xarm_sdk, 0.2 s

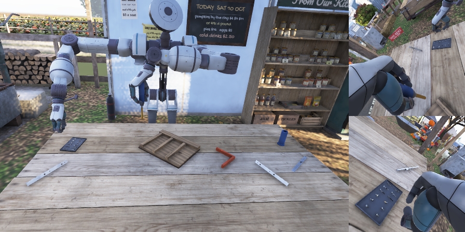R 547 -649 83, -1 0 -100, 100 0 -1, 2, tips 24 42 133, 27 74 136, 9 55 93. L 626 -149 329, 6 16 -98, -57 82 10, 22, tips 21 -31 153, 33 -74 154, 9 -71 154. Base. Camera 1712 -74 750, -90 10 -43, 8 100 5
right.set_servo_cartesian([546.5, -648.8, 83.4, -179.6, -0.2, 90.0])
right.set_gripper_position(13)
right.move_thumb(24.3, 42.1, 133.1)
right.move_index(26.9, 74.1, 135.5)
right.move_middle(8.6, 54.6, 92.8)
left.set_servo_cartesian([626.4, -149.2, 329.5, 174.2, 8.3, -146.1])
left.set_gripper_position(154)
left.move_thumb(21.1, -30.7, 152.7)
left.move_index(33.1, -74.3, 154.1)
left.move_middle(8.7, -70.9, 154.5)
base.move(0.0, 0.0, 0.0)

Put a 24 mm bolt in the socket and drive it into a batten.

right.set_servo_cartesian([546.7, -648.5, 84.4, -179.7, -0.2, 90.0])
right.set_gripper_position(10)
right.move_thumb(24.1, 41.6, 133.6)
right.move_index(27.0, 74.3, 135.8)
right.move_middle(8.6, 54.9, 93.4)
left.set_servo_cartesian([628.9, -187.4, 325.5, 174.8, 8.7, -149.0])
left.set_gripper_position(50)
left.move_thumb(22.8, -55.7, 145.7)
left.move_index(31.3, -60.7, 149.1)
left.move_middle(8.1, -57.1, 148.2)
